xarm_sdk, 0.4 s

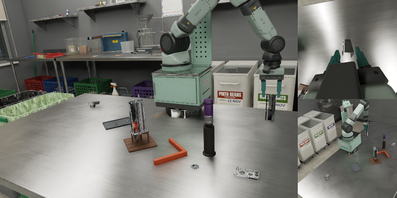R -7 427 130, -2 3 -100, -4 100 3, 50. Camera 1164 505 480, -81 -50 -29, -50 86 -9
arm.set_servo_cartesian([-7.1, 427.4, 130.2, 178.4, -1.3, -177.6])
arm.set_gripper_position(452)

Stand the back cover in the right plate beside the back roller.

arm.set_servo_cartesian([-6.7, 427.7, 118.9, 179.6, -0.2, -175.6])
